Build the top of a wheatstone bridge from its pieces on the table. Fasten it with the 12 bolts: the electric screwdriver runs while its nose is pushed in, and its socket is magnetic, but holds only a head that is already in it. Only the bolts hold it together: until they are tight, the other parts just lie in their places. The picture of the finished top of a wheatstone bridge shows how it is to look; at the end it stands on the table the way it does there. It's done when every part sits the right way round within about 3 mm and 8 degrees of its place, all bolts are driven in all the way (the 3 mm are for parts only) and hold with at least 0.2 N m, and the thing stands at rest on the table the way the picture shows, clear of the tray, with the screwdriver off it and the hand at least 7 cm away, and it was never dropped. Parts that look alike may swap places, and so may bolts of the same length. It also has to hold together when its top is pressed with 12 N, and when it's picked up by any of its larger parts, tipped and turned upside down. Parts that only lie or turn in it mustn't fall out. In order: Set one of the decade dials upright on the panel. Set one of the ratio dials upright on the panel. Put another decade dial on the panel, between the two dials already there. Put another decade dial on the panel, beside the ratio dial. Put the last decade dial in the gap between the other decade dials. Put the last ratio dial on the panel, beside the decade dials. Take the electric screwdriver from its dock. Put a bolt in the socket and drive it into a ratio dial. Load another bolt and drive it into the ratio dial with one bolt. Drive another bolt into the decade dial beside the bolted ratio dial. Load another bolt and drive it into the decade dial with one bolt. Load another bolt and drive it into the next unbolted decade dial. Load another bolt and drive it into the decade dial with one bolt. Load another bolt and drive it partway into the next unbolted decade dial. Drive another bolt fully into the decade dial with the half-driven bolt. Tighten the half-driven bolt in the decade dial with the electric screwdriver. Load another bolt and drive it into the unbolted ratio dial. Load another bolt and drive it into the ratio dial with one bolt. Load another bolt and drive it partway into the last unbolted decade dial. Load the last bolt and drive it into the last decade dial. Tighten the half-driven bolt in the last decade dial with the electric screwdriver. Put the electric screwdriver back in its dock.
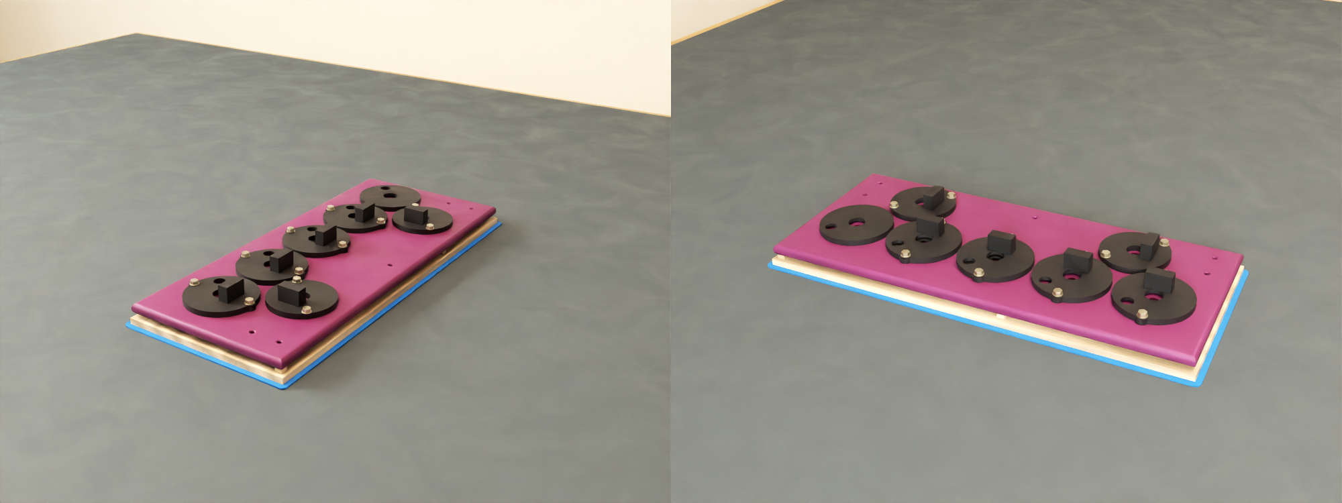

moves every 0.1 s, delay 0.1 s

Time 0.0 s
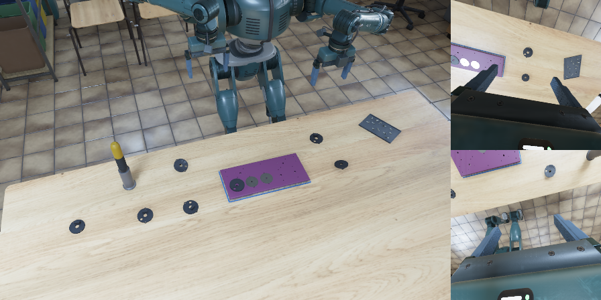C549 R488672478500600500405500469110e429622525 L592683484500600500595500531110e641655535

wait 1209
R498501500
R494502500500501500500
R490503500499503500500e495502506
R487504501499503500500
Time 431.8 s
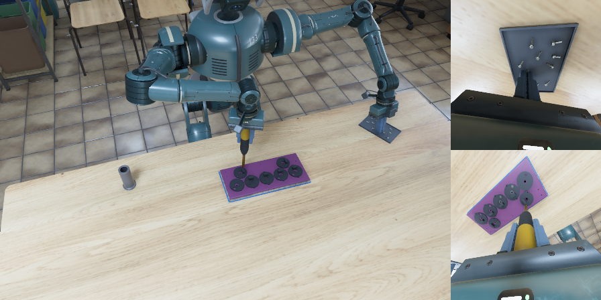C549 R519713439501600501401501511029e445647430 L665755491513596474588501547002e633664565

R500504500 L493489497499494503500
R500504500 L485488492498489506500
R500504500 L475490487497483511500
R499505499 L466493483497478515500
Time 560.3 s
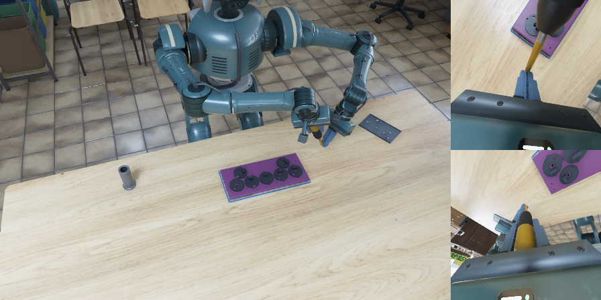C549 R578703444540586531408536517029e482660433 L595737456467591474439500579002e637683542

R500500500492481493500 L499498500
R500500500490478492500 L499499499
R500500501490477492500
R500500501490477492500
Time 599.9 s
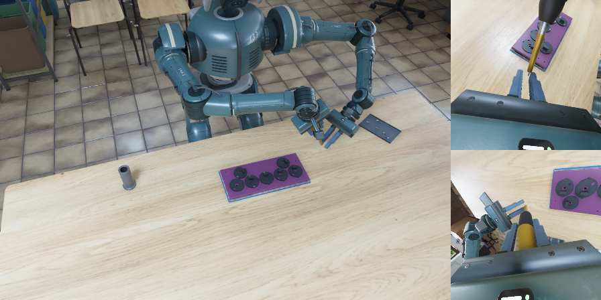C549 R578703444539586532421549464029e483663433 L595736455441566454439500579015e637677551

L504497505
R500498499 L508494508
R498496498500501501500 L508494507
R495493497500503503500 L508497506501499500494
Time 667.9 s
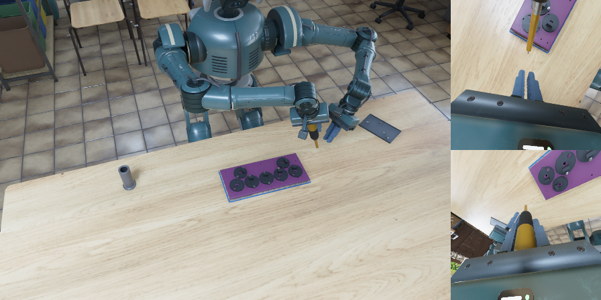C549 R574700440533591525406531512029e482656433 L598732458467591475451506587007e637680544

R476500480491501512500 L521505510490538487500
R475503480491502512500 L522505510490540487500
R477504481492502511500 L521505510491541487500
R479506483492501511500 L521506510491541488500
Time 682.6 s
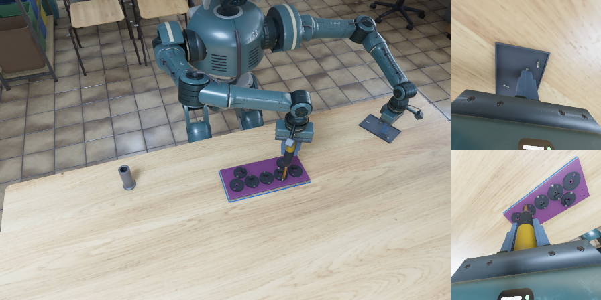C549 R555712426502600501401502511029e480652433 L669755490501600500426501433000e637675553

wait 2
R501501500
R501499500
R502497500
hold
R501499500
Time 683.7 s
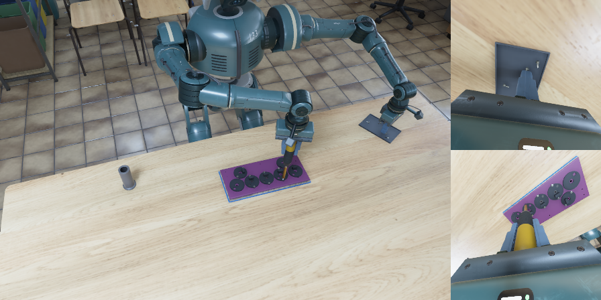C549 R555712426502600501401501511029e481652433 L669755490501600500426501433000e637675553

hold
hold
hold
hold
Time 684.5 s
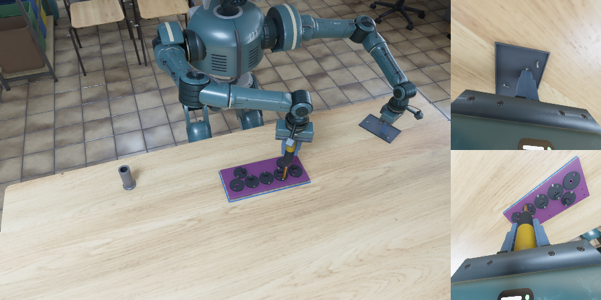C549 R555712426502600501401501511029e481652433 L669755490501600500426501433000e637675553

hold
hold
hold
hold
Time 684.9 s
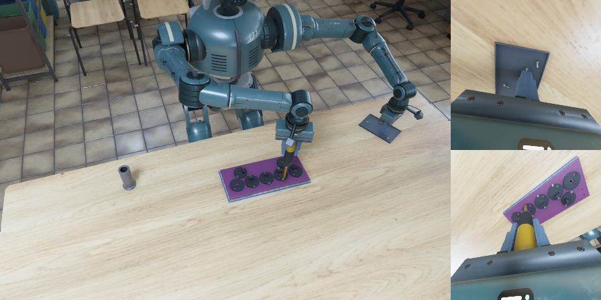C549 R555712426502600501401501511029e481652433 L669755490501600500426501433000e637675553

hold
hold
hold
hold
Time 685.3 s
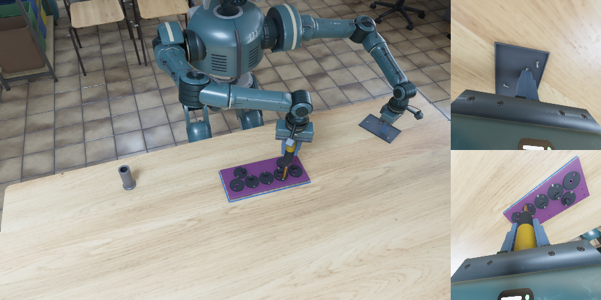C549 R555712426502600501401501511029e481652433 L669755490501600500426501433000e637675553

hold
hold
hold
hold
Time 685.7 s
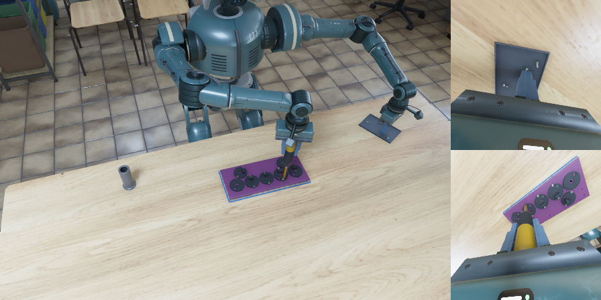C549 R555712426502600501401501511029e481652433 L669755490501600500426501433000e637675553

R501502500
R501499500
R501498500
hold
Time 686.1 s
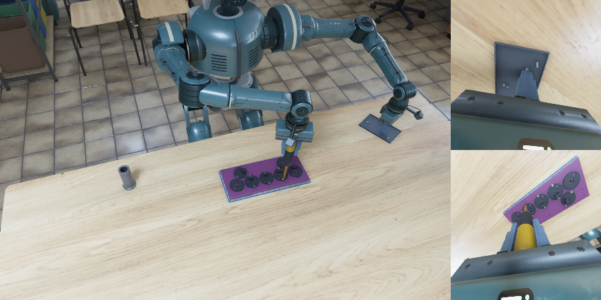C549 R555712426501600501401501511029e481652433 L669755490501600500426501433000e637675553

hold
R501500499
R501501499
R501503500
R501503500
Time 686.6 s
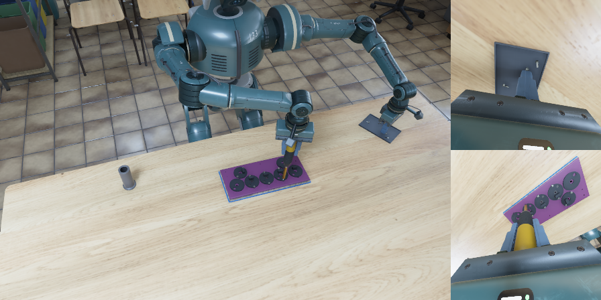C549 R555712426502600501401501511029e481652433 L669755490501600500425501433000e637675553

hold
hold
hold
hold
hold
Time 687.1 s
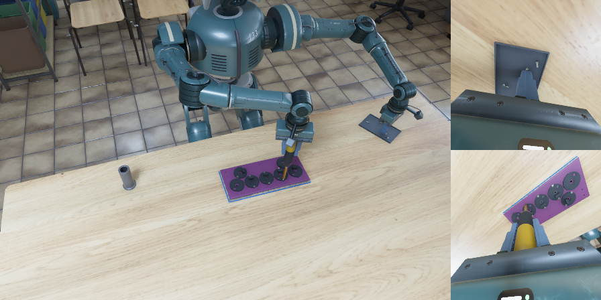C549 R555712426501600501401501511029e481652433 L669755490501600500425501433000e637675553

hold
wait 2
L500505501
hold
hold
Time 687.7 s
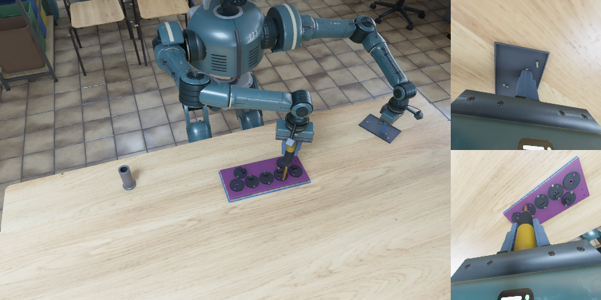C549 R555712426501600501401501511029e481652433 L669755490501600500425500433000e637675553

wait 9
R501501500
R501499500
R501498500
hold
R501499500
R501501500
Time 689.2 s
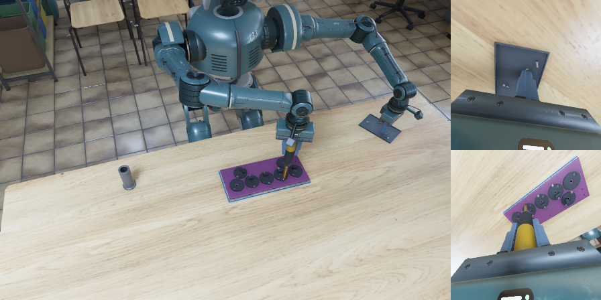C549 R555712426502600501401501511029e481652433 L669755490501600500425500433000e637675554

R501502500
R501502500
R501502500
hold
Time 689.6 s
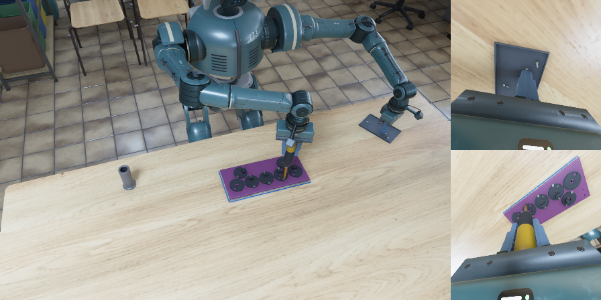C549 R555713426502600501401501511029e481652433 L669755490501600500425500433000e637675554

hold
hold
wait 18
R502500501
R502501501
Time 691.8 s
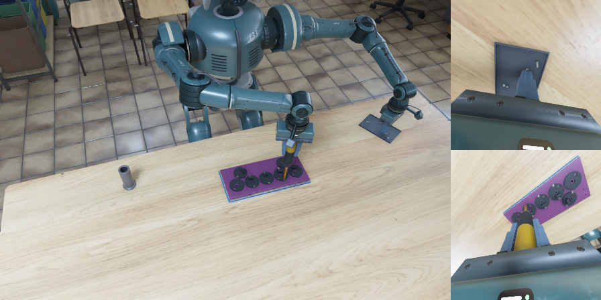C549 R555713426502600501401501511029e481652433 L669755490501600500425500433000e637675554

R501502501
hold
hold
hold
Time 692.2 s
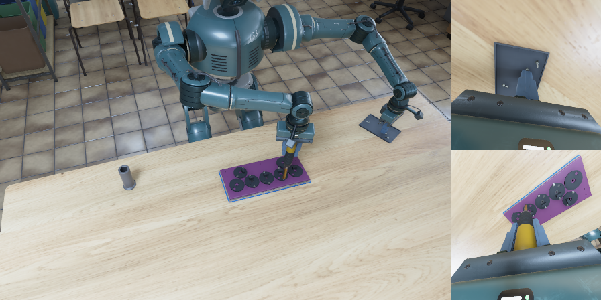C549 R556714426502600501401501511029e481652433 L669755490501600500425500433000e637675554

hold
hold
hold
hold
hold
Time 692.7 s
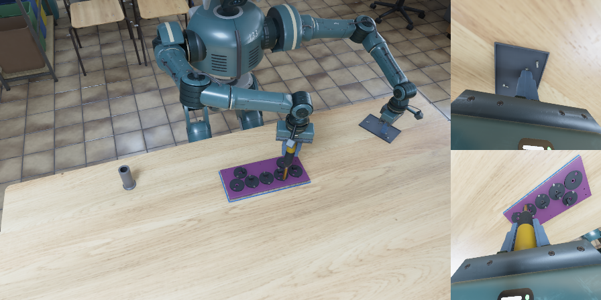C549 R556714426502600501401501511029e481652433 L669755490501600500425500433000e637675554

L500505501500500501514
L500505501500500501509
R501501500
hold
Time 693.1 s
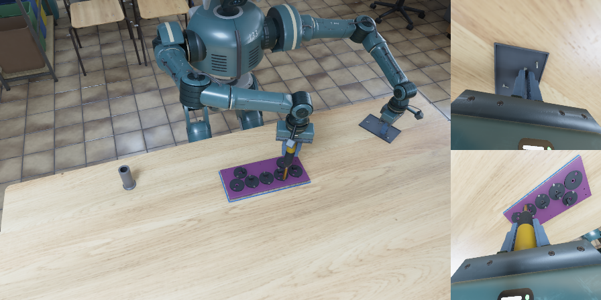C549 R556714426502600501401501511029e481652433 L669755490501600499425500433008e637675554

hold
R501503500
R501505500
R501507501 L499501501
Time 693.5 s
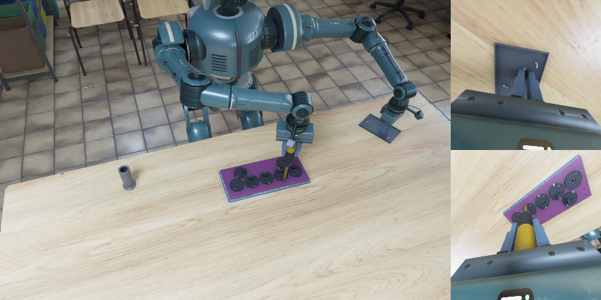C549 R556714426501600501401501511029e481653433 L669755490501600499425500433008e637675554

R500508501 L499496501
R500508501 L500491501
R500507500 L500488500
R500508500 L499492499
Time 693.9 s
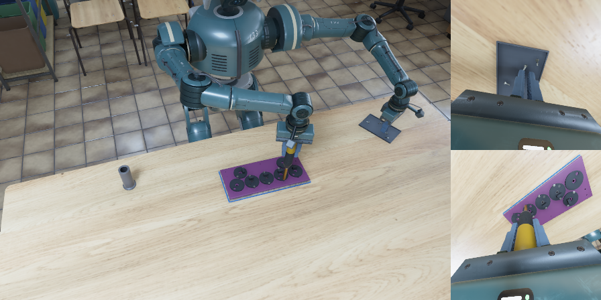C549 R556715426501600500401501511029e481653433 L669752491500600500425500433008e637674554

hold
R501508500
R501509500
hold
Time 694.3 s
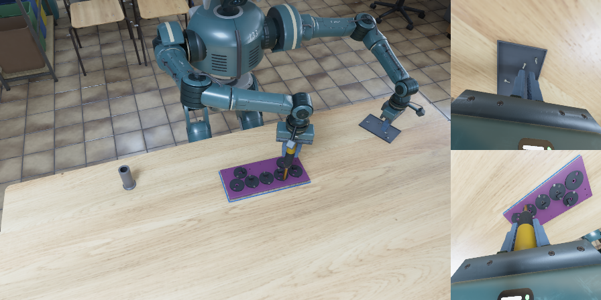C549 R556715426501600501401501511029e482653433 L669751491500600500425500433008e637673555

R500509500
hold
R500509501
hold
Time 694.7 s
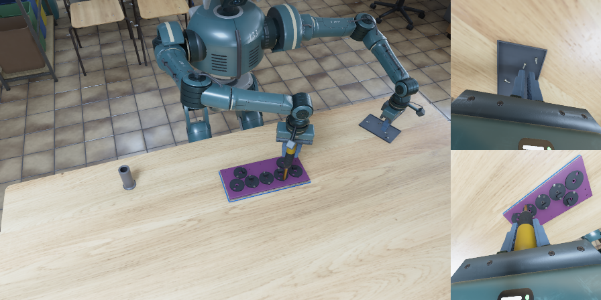C549 R556715426501600501401501511029e482653433 L669751491500600500425500433008e636673555

hold
R500509500501500500500
hold
R500509500
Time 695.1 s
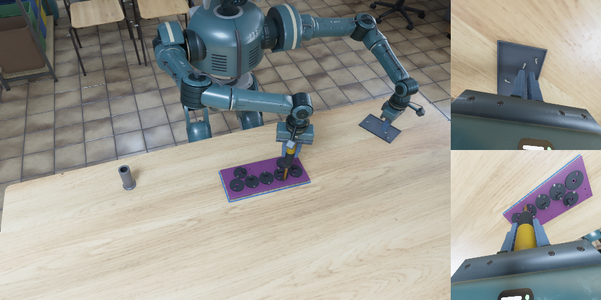C549 R556715426501600501401501511029e482653433 L669751491500600500425500433008e636673555

hold
hold
hold
hold
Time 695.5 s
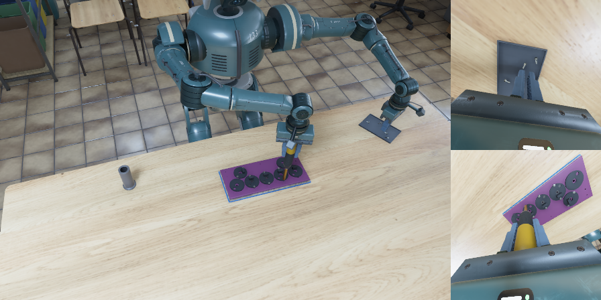C549 R556715426501600501401501511029e482653433 L669751491500600500425500433008e636673555

hold
hold
hold
hold
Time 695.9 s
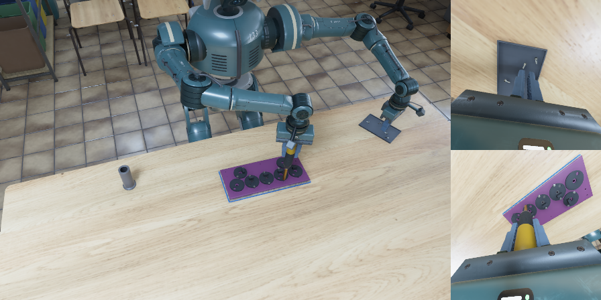C549 R556716426501600501401501511029e482653433 L669751491500600500425500433008e636673555

hold
hold
hold
hold
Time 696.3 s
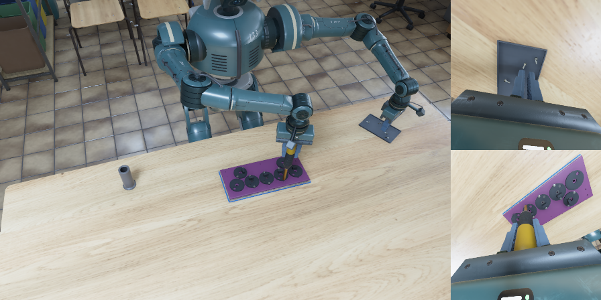C549 R556716426501600501401501511029e482653433 L669751491500600500425500433008e637673555

hold
hold
hold
hold
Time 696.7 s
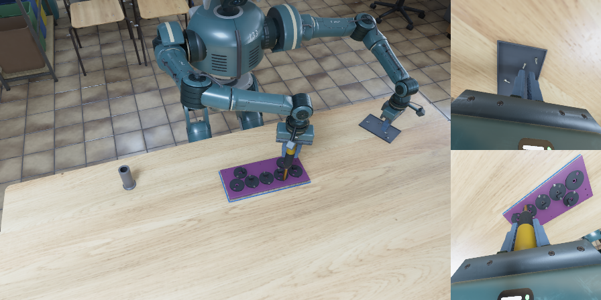C549 R556716426501600501401501511029e482654433 L669751490500600500425500433008e637673555

hold
hold
hold
hold
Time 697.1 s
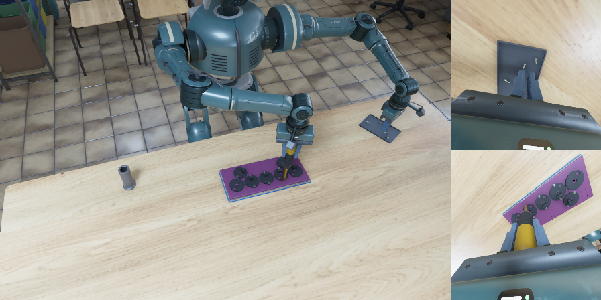C549 R556716426501600501401501511029e482654433 L669751490500600500425500433008e637673555

hold
hold
hold
hold
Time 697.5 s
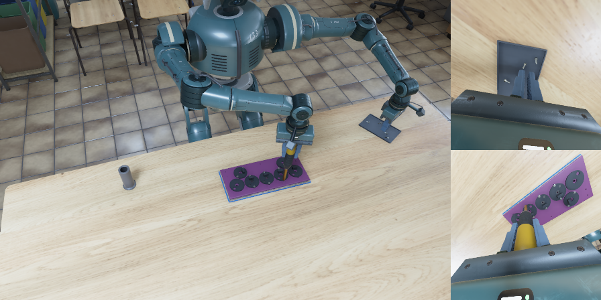C549 R556716426501600501401501511029e482654433 L669751490500600500425500433008e637673555

hold
hold
hold
hold
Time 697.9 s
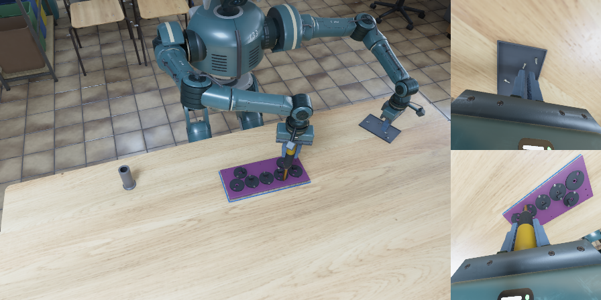C549 R556716426501600501401501511029e482654433 L669751490500600500425500433008e637673555

hold
hold
hold
hold
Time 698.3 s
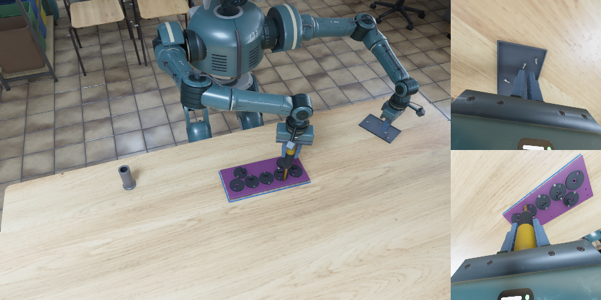C549 R556716426501600501401501511029e482654433 L669751490500600500425500433008e637673555

hold
hold
hold
R500504500
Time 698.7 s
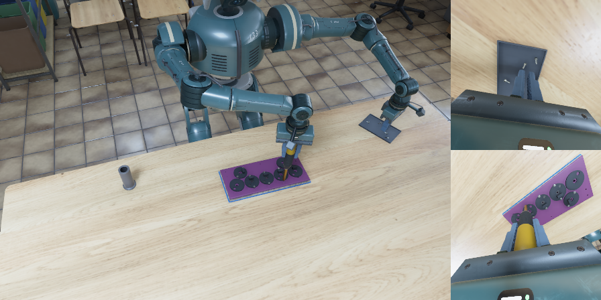C549 R556716426501600501401501511029e482654433 L669751490500600500425500433008e637673555

R500500500
R500494500
R499488503
R497482509
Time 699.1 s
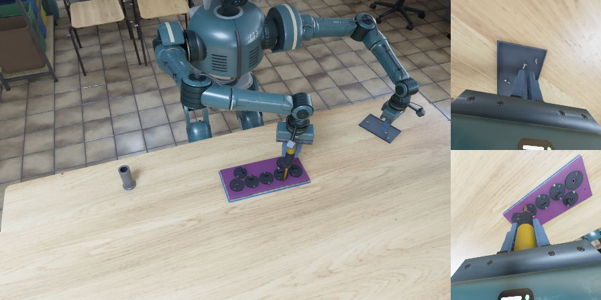C549 R556715426501600501401501511029e481653433 L669751490500600500425500433008e637673555

R495485517
R494494521
R493501523
R493504520
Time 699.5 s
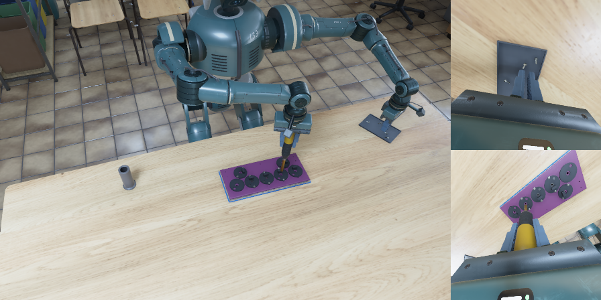C549 R554710434501600501401501511029e479650433 L669751490500600500425500433008e637673555

R496507512
R499508505
R500506502
R500504500
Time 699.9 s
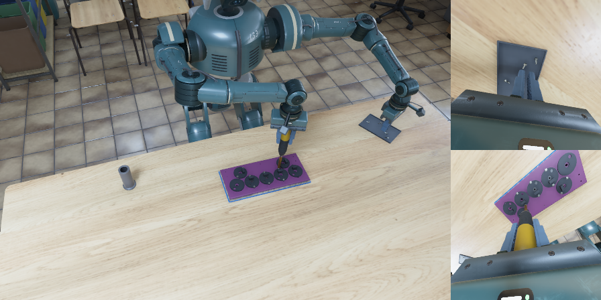C549 R552713439501600501401501511029e478650432 L669751490500600500425500433008e637673555

R500504500
R500504500
R500506501
R500507501
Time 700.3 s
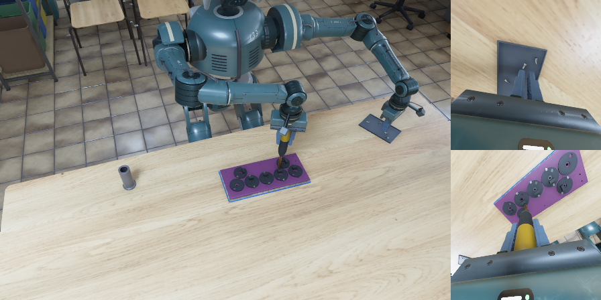C549 R552714439501600501401501511029e478651432 L669751490500600500425500433008e636673555

R501507501
R500507500
R499508500
hold
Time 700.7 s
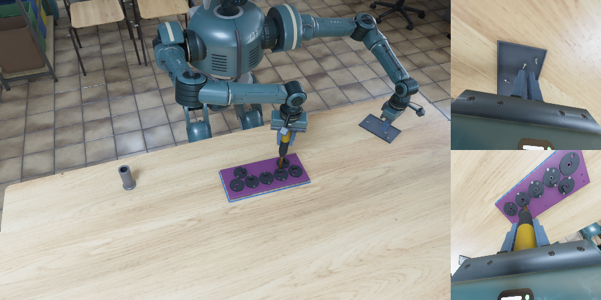C549 R553715438502600500401502511029e478651432 L669751490500600500425500433008e636673555

R499509502
R500509500
R500508500
hold
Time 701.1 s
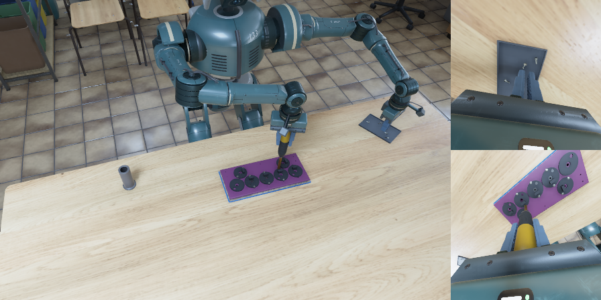C549 R552715439501600501401501511029e478651432 L669751491500600500425500433008e636673555

hold
hold
R500508500
hold
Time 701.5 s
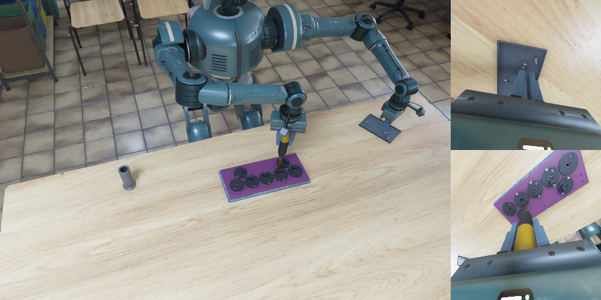C549 R552715439501600501401501511029e478651432 L669751490500600500425500433008e636673555

hold
R500508501
hold
hold
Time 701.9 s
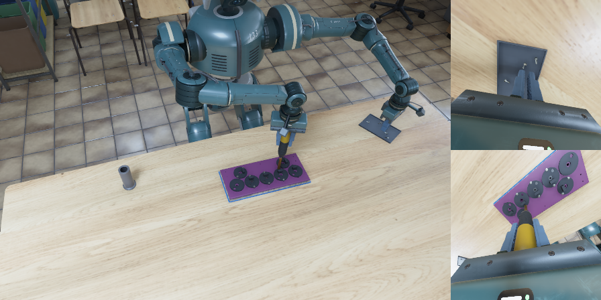C549 R552715439501600500401501511029e478651432 L669751490500600500425500433008e636673555

hold
hold
hold
hold
